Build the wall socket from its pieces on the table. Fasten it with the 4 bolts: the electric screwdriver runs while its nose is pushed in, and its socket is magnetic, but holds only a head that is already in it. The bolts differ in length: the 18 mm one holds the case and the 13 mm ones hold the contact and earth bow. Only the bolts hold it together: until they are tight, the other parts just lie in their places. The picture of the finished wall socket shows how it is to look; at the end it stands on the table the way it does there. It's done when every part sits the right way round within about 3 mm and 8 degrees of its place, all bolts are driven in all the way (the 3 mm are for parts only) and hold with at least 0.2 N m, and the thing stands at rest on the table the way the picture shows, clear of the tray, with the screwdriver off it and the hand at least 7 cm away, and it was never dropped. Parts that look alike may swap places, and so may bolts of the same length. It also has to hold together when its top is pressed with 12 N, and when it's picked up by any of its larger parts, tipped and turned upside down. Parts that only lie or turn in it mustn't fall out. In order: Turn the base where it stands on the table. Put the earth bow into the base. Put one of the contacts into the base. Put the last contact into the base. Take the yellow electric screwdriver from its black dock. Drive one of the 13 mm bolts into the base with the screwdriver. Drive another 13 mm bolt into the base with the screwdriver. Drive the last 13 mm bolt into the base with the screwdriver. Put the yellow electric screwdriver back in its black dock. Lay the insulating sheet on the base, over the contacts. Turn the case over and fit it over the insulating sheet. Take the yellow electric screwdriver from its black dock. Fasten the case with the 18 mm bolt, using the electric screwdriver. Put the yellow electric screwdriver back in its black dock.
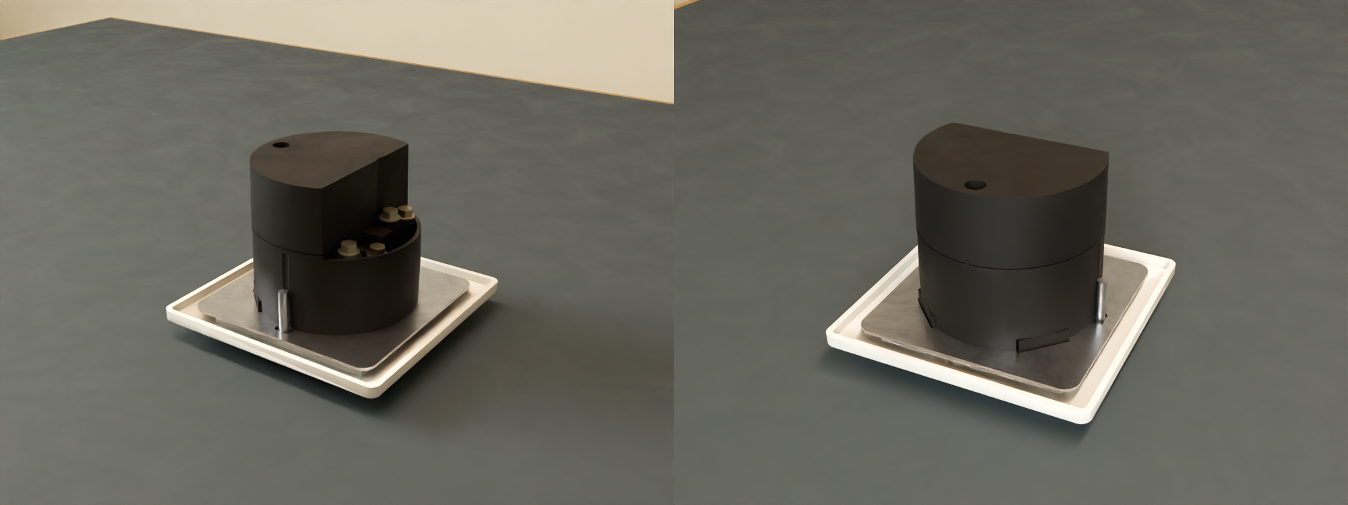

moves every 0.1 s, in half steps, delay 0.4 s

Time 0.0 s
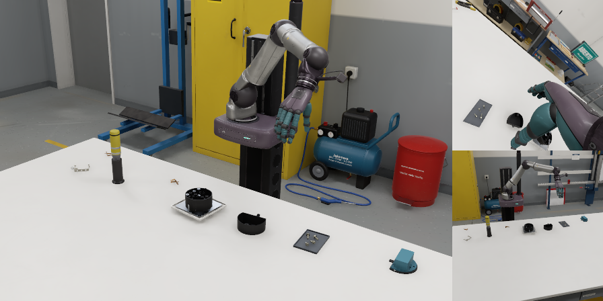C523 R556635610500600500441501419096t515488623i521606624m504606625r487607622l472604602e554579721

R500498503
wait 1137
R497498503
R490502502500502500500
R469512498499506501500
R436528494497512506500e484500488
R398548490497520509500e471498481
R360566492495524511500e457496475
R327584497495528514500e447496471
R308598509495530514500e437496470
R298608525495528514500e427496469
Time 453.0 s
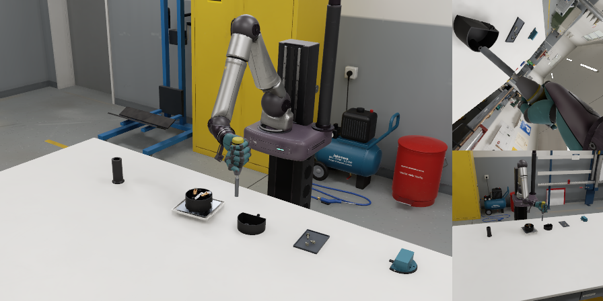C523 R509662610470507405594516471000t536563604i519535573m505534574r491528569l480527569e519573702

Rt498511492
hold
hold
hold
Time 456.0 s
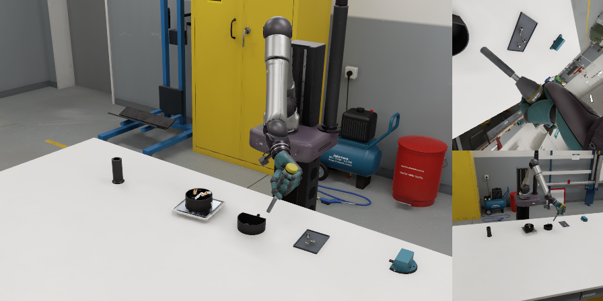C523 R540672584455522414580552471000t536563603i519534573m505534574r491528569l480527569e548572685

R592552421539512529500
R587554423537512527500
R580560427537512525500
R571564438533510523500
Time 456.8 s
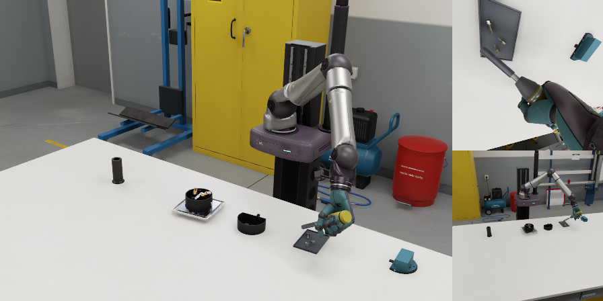C523 R571692557433537435554584493000t536563603i519534573m505534573r491528569l480527568e594601664

R506524497
hold
hold
hold
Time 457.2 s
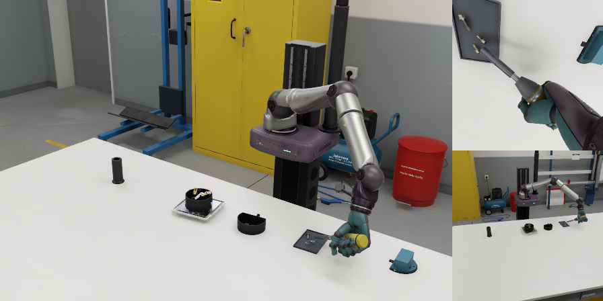C523 R579703550427539444546589502000t536563603i519534573m505534573r491528569l480528568e598620655

Rt498511493
hold
R499496504
hold
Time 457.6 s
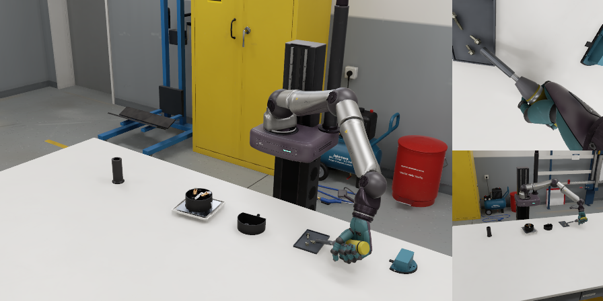C523 R579706549427539444545589503000t536563603i519534573m505534573r491528569l480528568e598624654

hold
hold
hold
Rm501509477
hold
hold
hold
Rm500509477
hold
hold
hold
hold
hold
hold
hold
Rl498513478
hold
Ri502508481
hold
hold
hold
hold
hold
hold
hold
Rm500509477
hold
hold
hold
Ri501508481
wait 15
Ri502508481
hold
hold
Rr498515484
hold
hold
hold
hold
hold
hold
Rl498513479
hold
hold
Ri501508481r498514483
hold
hold
hold
hold
hold
hold
hold
hold
hold
hold
hold
Ri502508481l497513478
hold
hold
hold
Rl498513478
R500498503
R499502504504500496500
R499508507505500491500e491504495
R497514509508498486500
R497516511510498484500
R496514510
R497510509
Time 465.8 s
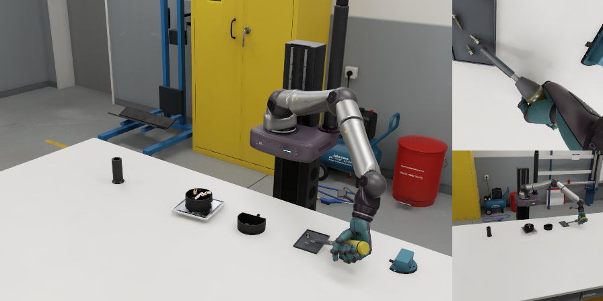C523 R579707549427539444545589503000t536563603i520534573m505534573r491528569l480528568e598623654

hold
R500500506503500497500
hold
hold
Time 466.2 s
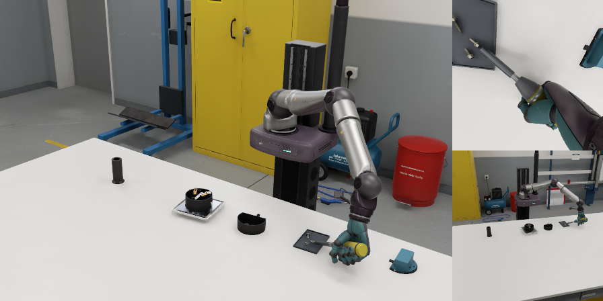C523 R579710551430547446551585508000t536563603i520534573m505534573r491528569l480528568e595623653

hold
hold
Ri501508481
hold
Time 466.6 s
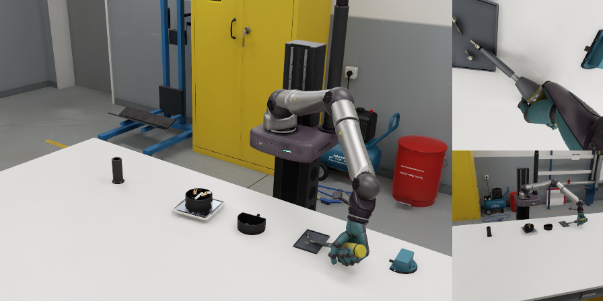C523 R579711551431548446552585509000t536563603i520535573m506533572r491528569l480528568e594623652

hold
R499496504m500510479
R499498507
R497498509
R497498509
R497496509
R496498510r499514483
R496498510
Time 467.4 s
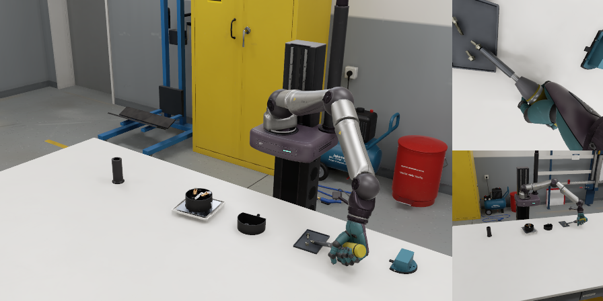C523 R579711551431548446552585509000t536563603i519535573m506533573r491528569l480528568e594623652

R496498510i502508481
R496496510l499513478
R496498510
R495498511
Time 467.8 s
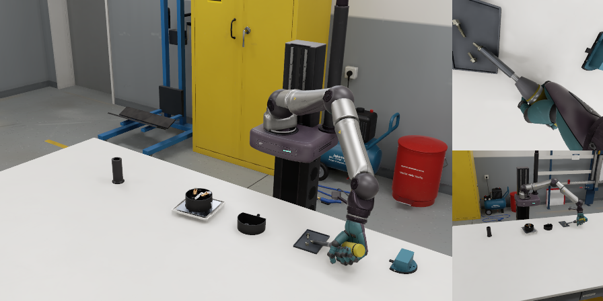C523 R578711552431548446552585509000t536563603i519535573m506533573r491528569l480528568e594622653

R496498510m499511480l498513478
R496498510
R496498510r498514483
hold
